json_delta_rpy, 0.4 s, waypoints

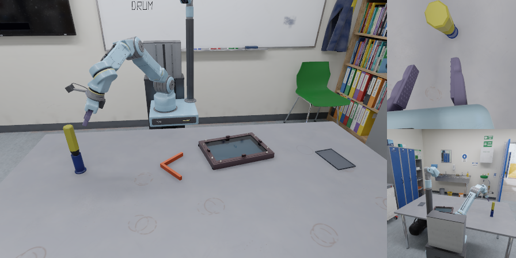R 666 -311 1009, 10 -48 -87, -98 -20 0, 52. Base. Camera 1559 21 1414, -87 10 -48, 12 99 0

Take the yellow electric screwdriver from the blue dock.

{"arm": {"position": {"x": -0.3, "y": 0.1, "z": 0.4}, "rotation": {"roll": 0.0, "pitch": -0.1, "yaw": 0.1}}, "base": {"forward": -0.8, "left": -55.1, "turn_left": 0.0}}
